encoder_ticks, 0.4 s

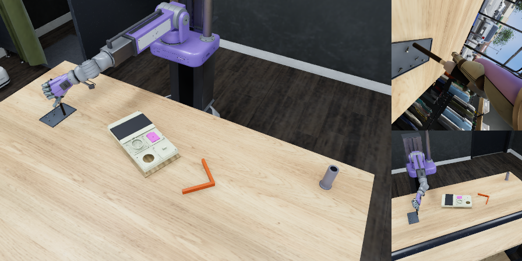R joints 5 89 111 -62 -44 -16, 763 -218 151, 7 -94 -33, 98 13 -15, 0, tips 65 96 79, 22 48 90, 5 38 84, -11 36 80, -28 40 74. Torso joints 520. Base. Camera 1425 892 1021, -62 -33 -71, -48 88 1
2101,3059,111,1348,1543,1869,0,65,96,79,22,48,90,5,38,84,-11,36,80,-28,40,74,520,0,0,2048

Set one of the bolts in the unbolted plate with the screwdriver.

2106,3060,111,1358,1544,1861,0,64,95,81,22,46,87,5,37,80,-11,35,76,-28,40,73,520,0,0,2048
